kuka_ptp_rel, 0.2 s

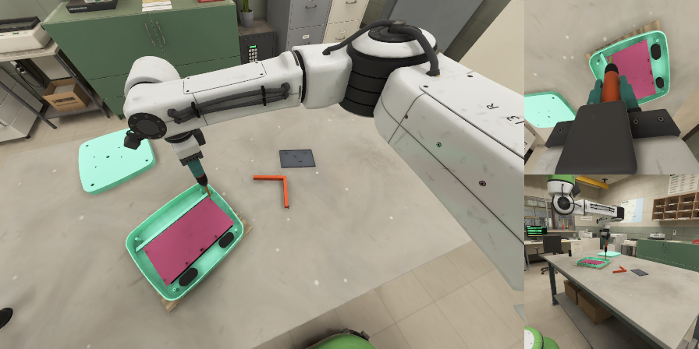R joints 16 88 -97 98 87 -83 159, 840 244 985, 0 2 -100, -97 -23 0, 30. Torso joints 468. Base. Head -20 56. Camera 509 171 1377, 52 -19 -83, -34 -94 0

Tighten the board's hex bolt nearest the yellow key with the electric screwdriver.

GRIP(0.4)
